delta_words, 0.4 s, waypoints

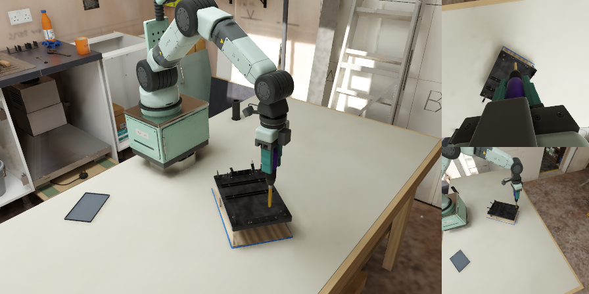R 119 570 889, 0 100 -1, -60 0 -80, 34. Camera 838, -2 50 87, 100 3 0

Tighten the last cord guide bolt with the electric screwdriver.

R right 18 down 10 away 4 ccw 2 close 34
